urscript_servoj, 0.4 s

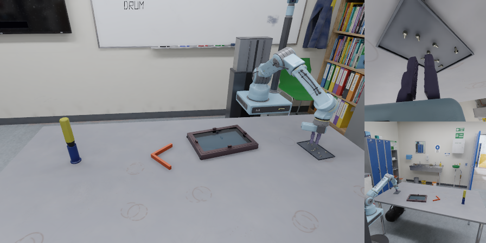R joints 14 56 31 76 -56 59 41, 710 9 803, 15 -8 -99, 47 88 0, 12. Torso joints 431. Base. Camera 1537 -765 1414, -87 11 -48, 12 99 0
servoj([0.2486, 0.9699, 0.5377, 1.3330, -0.9849, 1.0231, 0.7098])
rq_move(214)
set_torso([0.431])
set_base([0.000, 0.000, 0.0000])

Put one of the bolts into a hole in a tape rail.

servoj([0.2865, 0.9914, 0.6277, 1.3395, -1.0068, 1.0033, 0.3252])
set_base([0.000, 0.000, -0.0001])
